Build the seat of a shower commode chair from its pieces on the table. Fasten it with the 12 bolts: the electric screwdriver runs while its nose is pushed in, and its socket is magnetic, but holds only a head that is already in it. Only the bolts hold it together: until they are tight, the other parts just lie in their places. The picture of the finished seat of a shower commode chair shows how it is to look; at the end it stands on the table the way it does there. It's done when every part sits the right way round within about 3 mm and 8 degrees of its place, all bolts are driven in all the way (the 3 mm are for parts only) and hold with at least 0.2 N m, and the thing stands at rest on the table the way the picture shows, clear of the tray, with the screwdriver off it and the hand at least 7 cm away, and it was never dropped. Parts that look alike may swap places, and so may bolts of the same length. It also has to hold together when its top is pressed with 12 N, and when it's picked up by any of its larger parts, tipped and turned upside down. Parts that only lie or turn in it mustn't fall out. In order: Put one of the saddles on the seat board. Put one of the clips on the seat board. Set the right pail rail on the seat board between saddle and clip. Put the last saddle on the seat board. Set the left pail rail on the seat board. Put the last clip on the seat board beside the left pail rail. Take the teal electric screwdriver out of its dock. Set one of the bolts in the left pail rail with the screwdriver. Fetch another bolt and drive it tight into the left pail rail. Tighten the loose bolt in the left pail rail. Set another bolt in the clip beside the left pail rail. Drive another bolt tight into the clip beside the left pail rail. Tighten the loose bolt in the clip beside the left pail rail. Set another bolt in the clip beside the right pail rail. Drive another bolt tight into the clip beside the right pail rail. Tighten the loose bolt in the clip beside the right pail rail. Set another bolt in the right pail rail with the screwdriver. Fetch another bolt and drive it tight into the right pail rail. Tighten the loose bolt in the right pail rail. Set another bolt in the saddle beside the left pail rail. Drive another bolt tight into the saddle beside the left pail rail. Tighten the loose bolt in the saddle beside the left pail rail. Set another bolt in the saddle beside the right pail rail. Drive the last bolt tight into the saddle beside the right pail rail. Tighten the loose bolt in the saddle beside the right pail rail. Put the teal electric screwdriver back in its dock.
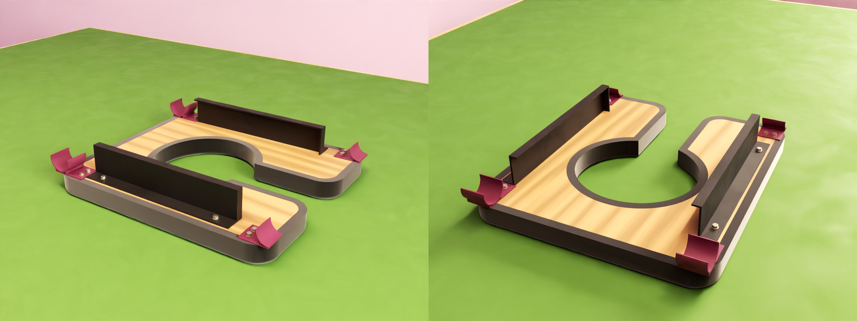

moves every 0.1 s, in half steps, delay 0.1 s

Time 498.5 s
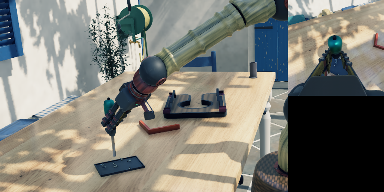C515 R463609574447568550569501572030e595520553

R502504504499498501500
R503500503
hold
hold
hold
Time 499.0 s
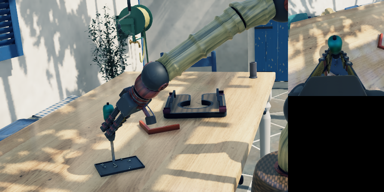C515 R462611573445568548567501575030e595521553

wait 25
R501498501
R501504501
R503508503e493512499
R503508503
R501502501
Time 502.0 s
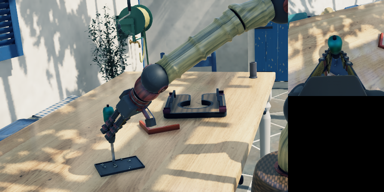C515 R462614574445568548567501575030e594523553

R503500500500502500500
R506498497500514500500
R511498494500528500500
R511498491500538500500
R511498491500542500500
